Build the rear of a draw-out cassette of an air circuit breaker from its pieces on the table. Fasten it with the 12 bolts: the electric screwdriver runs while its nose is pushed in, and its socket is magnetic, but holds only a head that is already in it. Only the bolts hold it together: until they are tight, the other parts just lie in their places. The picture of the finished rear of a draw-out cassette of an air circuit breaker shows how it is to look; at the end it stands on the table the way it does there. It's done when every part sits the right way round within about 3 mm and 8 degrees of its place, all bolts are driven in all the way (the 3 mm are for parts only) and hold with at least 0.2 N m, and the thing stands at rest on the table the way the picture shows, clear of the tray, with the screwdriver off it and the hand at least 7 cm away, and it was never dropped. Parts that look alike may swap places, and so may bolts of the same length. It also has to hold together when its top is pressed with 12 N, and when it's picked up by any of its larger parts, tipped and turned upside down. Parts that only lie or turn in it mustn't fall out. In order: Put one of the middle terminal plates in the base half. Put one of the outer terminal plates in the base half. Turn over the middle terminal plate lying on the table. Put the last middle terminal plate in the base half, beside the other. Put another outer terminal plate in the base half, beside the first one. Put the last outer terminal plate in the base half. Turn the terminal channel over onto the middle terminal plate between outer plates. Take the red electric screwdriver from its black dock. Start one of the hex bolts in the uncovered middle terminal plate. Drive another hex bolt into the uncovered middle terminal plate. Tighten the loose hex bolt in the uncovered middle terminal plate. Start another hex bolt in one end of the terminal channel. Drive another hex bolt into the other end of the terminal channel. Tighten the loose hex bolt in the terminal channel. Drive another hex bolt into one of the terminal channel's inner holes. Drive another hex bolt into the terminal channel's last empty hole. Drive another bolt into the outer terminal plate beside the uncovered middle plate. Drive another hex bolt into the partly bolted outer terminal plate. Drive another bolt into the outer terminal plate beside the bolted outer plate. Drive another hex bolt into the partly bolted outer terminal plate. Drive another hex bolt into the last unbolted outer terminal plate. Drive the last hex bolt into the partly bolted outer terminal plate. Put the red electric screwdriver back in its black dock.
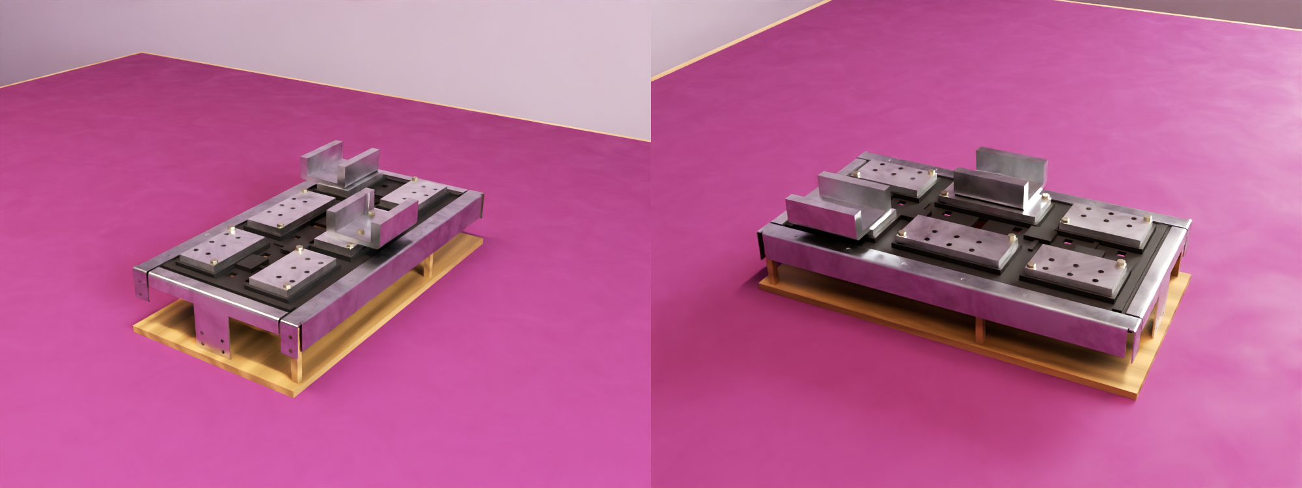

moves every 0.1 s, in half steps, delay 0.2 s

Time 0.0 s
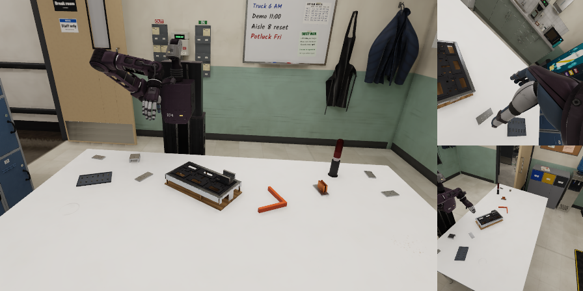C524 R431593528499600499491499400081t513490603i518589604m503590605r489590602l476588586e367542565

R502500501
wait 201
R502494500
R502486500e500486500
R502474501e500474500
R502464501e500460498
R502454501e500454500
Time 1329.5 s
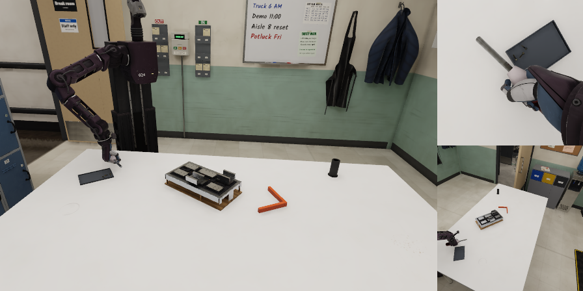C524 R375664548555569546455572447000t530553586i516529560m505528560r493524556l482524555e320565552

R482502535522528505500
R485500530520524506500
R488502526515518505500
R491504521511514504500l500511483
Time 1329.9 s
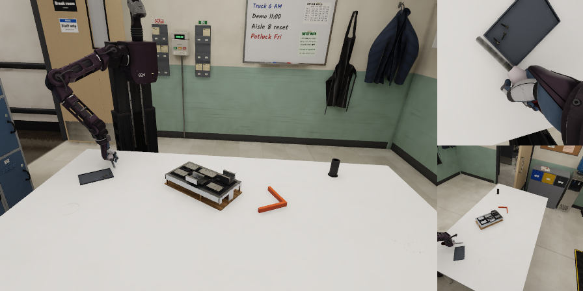C524 R371664556563563545444577470000t530553586i516529560m505528560r493524556l482524555e318564553

R495510512507508503500i501509485
R499516506
R503514503
R502506501
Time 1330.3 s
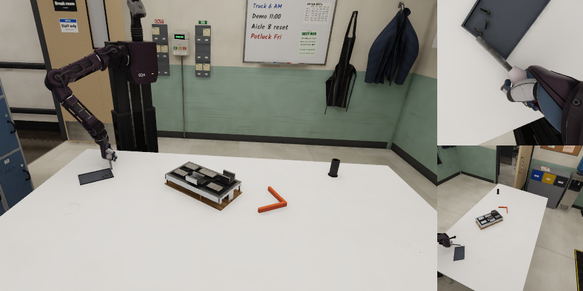C524 R369665560567561543440578484000t530553586i516529560m505528560r493524556l482524555e317564554

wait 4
Rl499510483
hold
hold
hold
Rm500510490
hold
hold
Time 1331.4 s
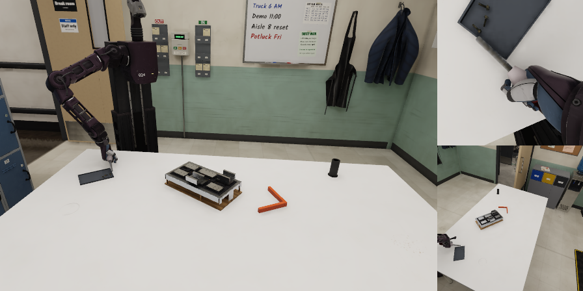C524 R369667560567560544440578484000t530553586i516529560m505528560r493524556l482524555e318566553

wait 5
Rr499511489
hold
R498500499500502500500
R494502493
R491504490498502500500
R492504492
R495504495
R498504499
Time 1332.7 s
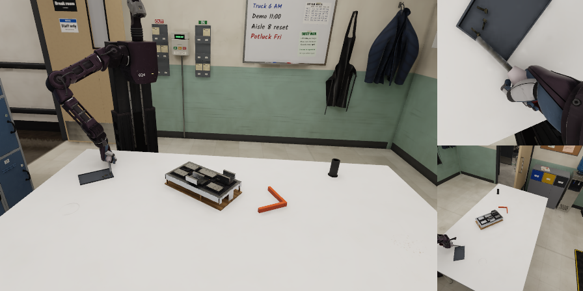C524 R368668559567560543440579484000t530553586i516529560m505528560r493524556l482524555e318566554

R500504500500500502500
R502504500
R504502499
R503500497
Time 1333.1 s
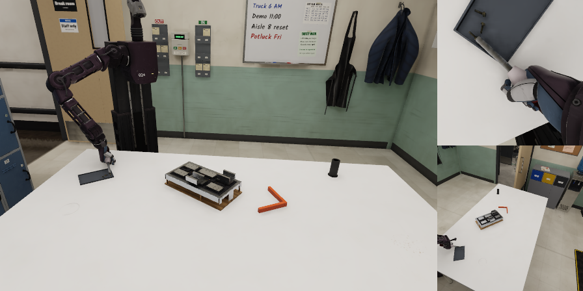C524 R367669558567560543440578484000t530553586i516529560m505528560r493524556l482524555e318567554

R501498494498498500500
R496498493500494500500
R494498491500490502500
R496498491500490502500
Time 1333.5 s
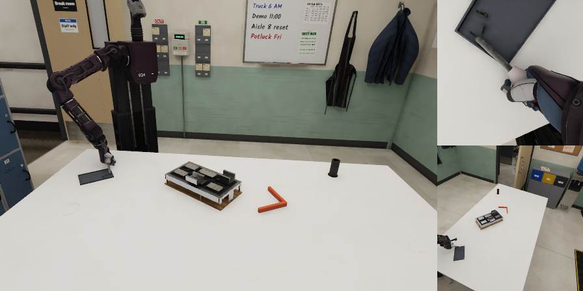C524 R368670557567560543440578484000t530553586i516529560m505528560r493524556l482524555e319567553

R496498491498490500500i502509486
R495498489500490500500
R496498493
hold
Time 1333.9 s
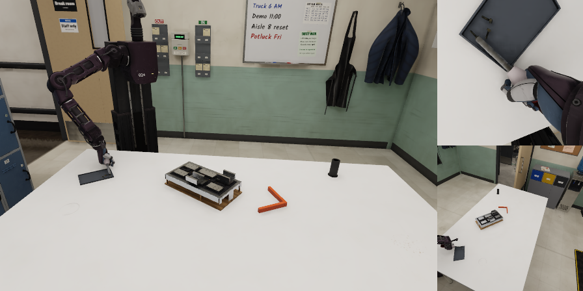C524 R366670555564560547441578480000t530553586i517529560m505528560r493524556l482524555e319567553

R500498502499498502500
hold
hold
hold
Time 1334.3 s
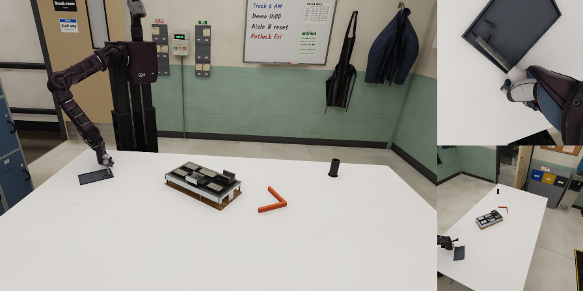C524 R366670554563560550442578478000t530553586i517529560m505528560r493524556l482524555e319567553

hold
Ri501509485
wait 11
R504498499500504502500
R510496500501512504500
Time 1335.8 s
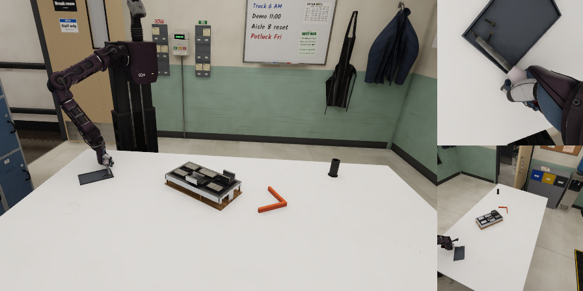C524 R366670554562560550442578478000t530553586i517529560m505528560r493524556l482524555e319567553

R515496501500516502500m499510489
R513498501500512498500r498511488
R506500501499506496500
R502498501
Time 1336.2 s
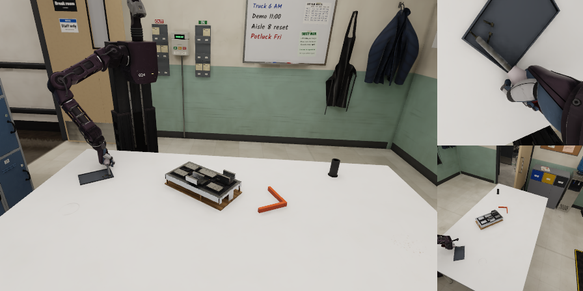C524 R367669554565561545440578483000t530553586i517529560m504527560r493524556l482524555e320567553

R499496504501500496500m500510490
R501496504502504491500r499511489
R502498501503506487500
R502496500502504489500
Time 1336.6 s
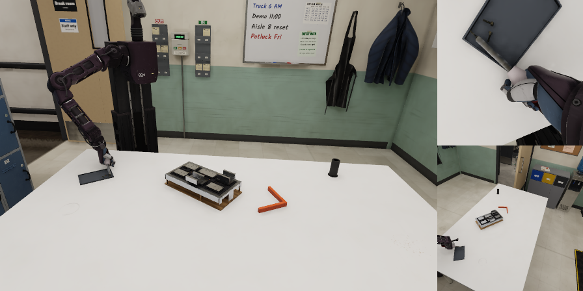C524 R368669554569558544442580484000t530553586i517529560m504527560r492524556l482524555e319567553

R502496500502502491500
R504498499501502494500i501509486
R504500499499502494500
R502498501
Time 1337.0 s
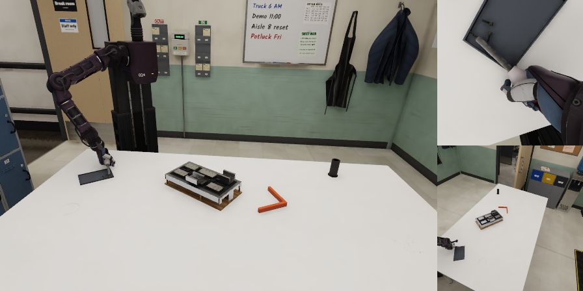C524 R368669554574551543448585488000t530553586i517529560m505527560r493524556l482524555e318568554

R501496504499502496500
R501496504502502491500
R500496502503504487500
R502496500504504489500
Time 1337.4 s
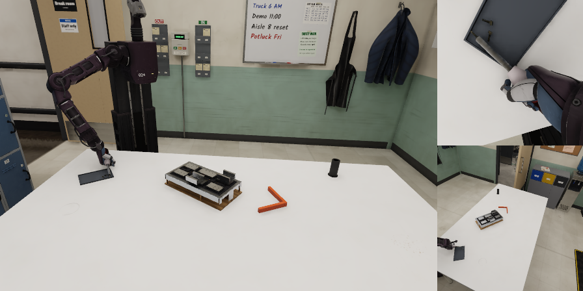C524 R369669554577549542451587488000t530553586i516529560m505527560r493524556l482524555e317568555

R504496499503504493500
R504498499503502495500
R502496500503502495500
R500498502
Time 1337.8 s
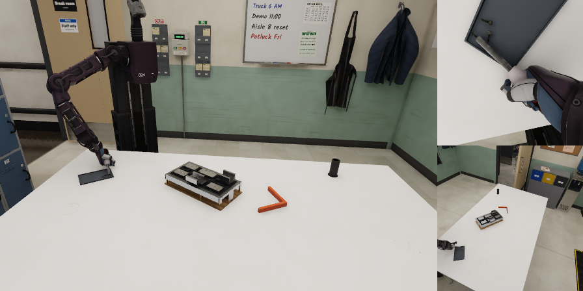C524 R369668554581542541458590491000t530553586i516529560m505527560r493524556l482524555e316569557

R500496502501500498500
R501496504504502493500
R502494501505504488500m500511490
R502496501504504489500
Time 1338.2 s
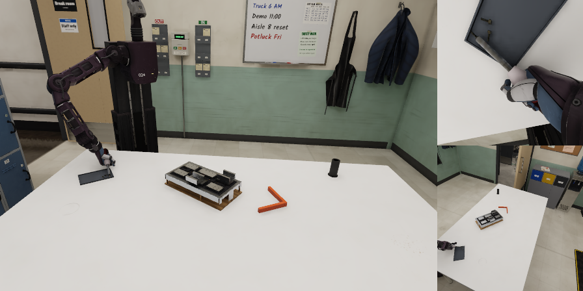C524 R370668554583538541461592493000t530553586i516529560m505527560r493524556l482524555e315570557

R503498497502504491500
R504498499501502494500
R502498500499502494500
R500498502
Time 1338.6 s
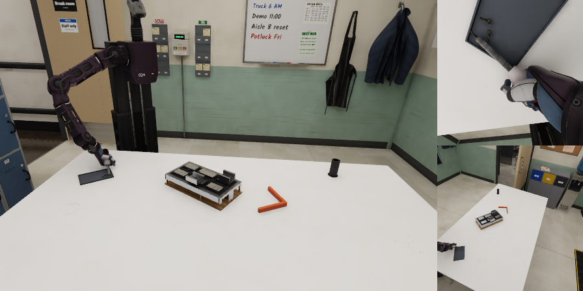C524 R370667554587530540468595497000t530553586i516529560m505528560r493524556l482524555e314572559

R500498502501500498500
R500494502504502493500
R500494502505504488500
R502496500504504489500
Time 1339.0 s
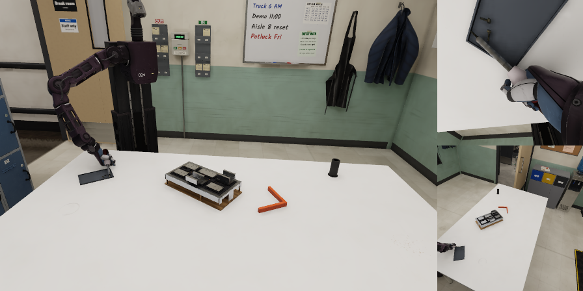C524 R370667554588527539471596498000t530553586i516529560m505528560r493524556l482524555e314573560

R504498499504502493500
R503496497503502495500r499511490
R503496497503502495500
R501496498503502493500l499510482
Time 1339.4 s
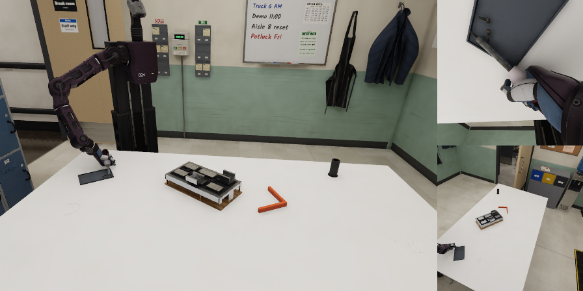C524 R371666553591519538479598502000t530553586i516529560m505528560r493524556l482524555e313575562

hold
hold
R504498499500500500500
hold
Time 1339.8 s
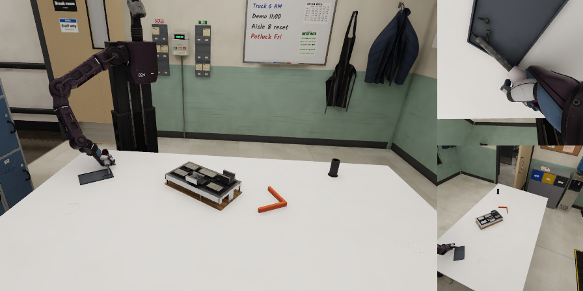C524 R370665553592515537482598503000t530553586i516529560m505528560r493524557l482524555e313576563

hold
Rm499510490e476538553
hold
hold
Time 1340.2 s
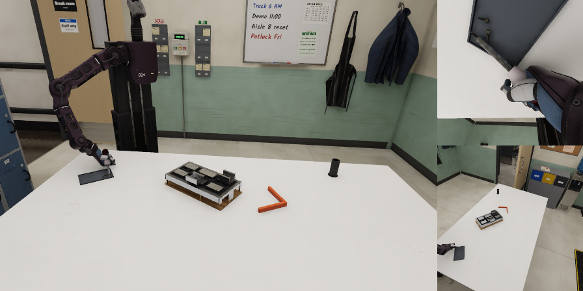C524 R371665553592514537483598504000t530553586i516529560m505528560r493524557l482524555e313576563

Rl500511483
hold
hold
hold
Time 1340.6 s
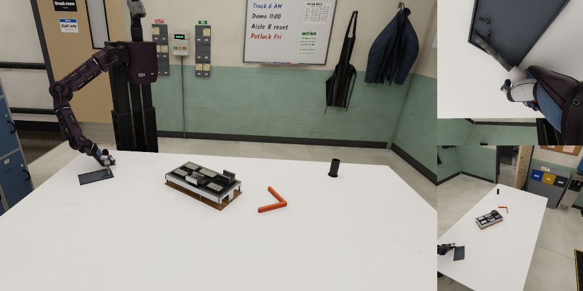C524 R371665553592515537483598504000t530553586i516529560m504528560r493524557l482524555e310581569

R500498502r498511489
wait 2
Rr499511489
hold
Rm500510490
R500500502
R501500504500498502500
R501500506l499510483
R499500504
R499502504496496511500
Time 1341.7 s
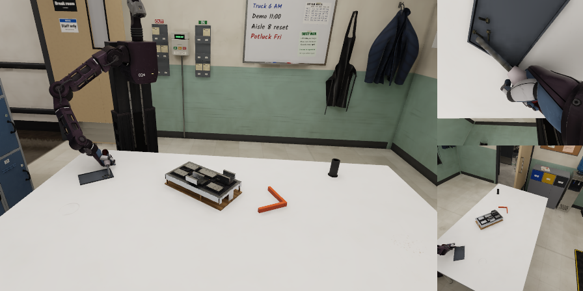C524 R371666553592515537483598504000t530553586i516529560m505528560r493524556l482524555e310581570

R499504502493494524500
R499504502491492533500
R499502502492492535500
R500502502492490535500
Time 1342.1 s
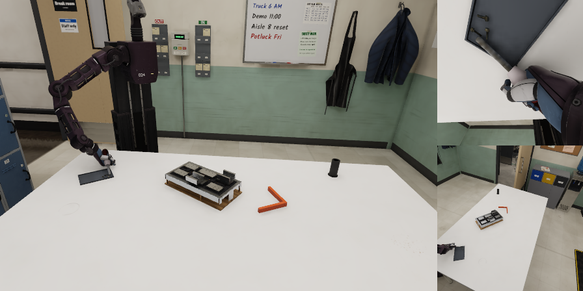C524 R370666554589522539476597501000t530553586i516529560m505528560r493524556l482524555e310579568

R498502500491490533500
R498502500491490533500
R499500502492490535500
R496500501492490535500
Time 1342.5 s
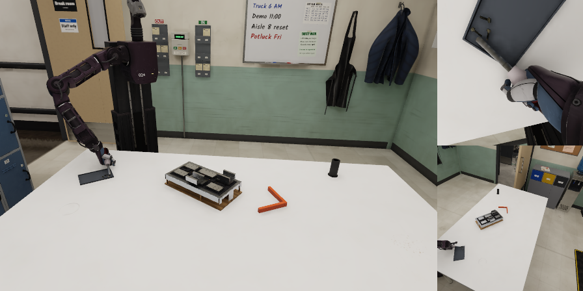C524 R369668554579544543455589493000t530553586i516529560m505528560r493524556l482524555e312574562

R496502499491490533500
R498502500493492524500
R500500500497496513500
hold
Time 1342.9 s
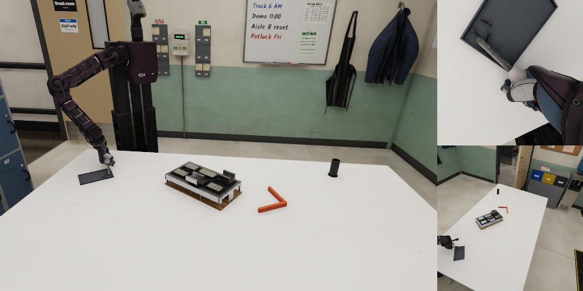C524 R368669554564563545437576485000t530553586i516529560m505528560r493524556l482524555e314573560

hold
R500498502
hold
hold
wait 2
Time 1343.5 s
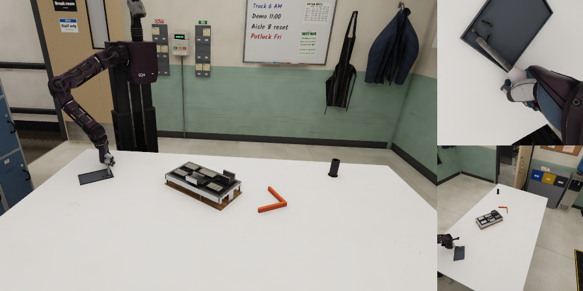C524 R367669554560566545433572482000t530553586i516529560m505528560r493524556l482524555e315573559

hold
Ri500509486
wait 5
R500494502i501509486m500511490l500511484
R501488506
R502482508
R502476508
R504474507
R506476507l499510484
